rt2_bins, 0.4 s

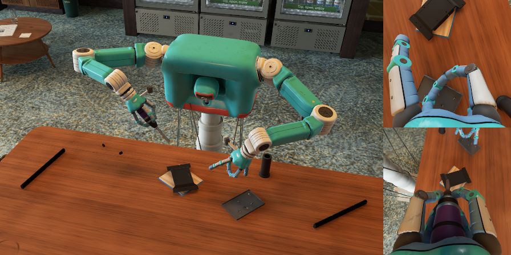R 396 -160 242, -1 64 -77, 83 -42 -36, 27, tips 0 -19 123, 20 0 122, 0 22 122, -20 0 122. L 451 184 99, 0 -50 -87, -87 -43 25, 0, tips 0 6 111, 85 0 117, 0 -6 111, -84 0 118. Base. Camera 1620 368 1156, -78 -23 -58, -28 96 1

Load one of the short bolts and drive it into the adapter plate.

0 139 189 121 173 155 108 229 128 128 128 128 128 128 128 128 128 128 128 128 117 123 133 112 96 82 255 128 128 128 128 128 128 128 128 128 128 128 128 128 128 128
